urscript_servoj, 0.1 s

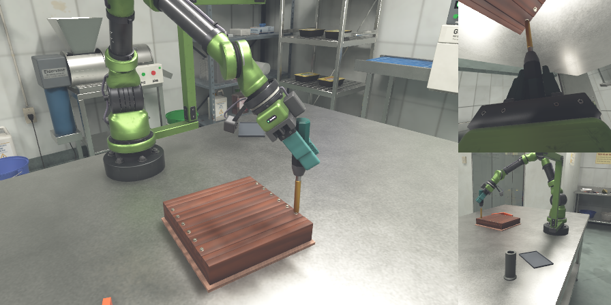R joints 16 23 28 104 17 28 -60, 510 137 178, 48 41 -78, -64 76 0, 33. Camera 847 -312 432, -72 56 -41, 62 78 -2
servoj([0.2777, 0.3932, 0.4864, 1.8066, 0.2986, 0.4941, -1.0410])
rq_move(166)

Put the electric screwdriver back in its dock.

servoj([0.2680, 0.3779, 0.4824, 1.8082, 0.2930, 0.5039, -1.0280])
rq_move(254)
